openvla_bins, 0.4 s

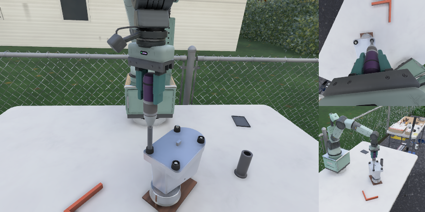R -23 -25 446, -4 89 45, -83 -28 48, 37. Camera 551, 4 -89 -45

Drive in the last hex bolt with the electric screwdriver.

137 102 129 128 128 128 72
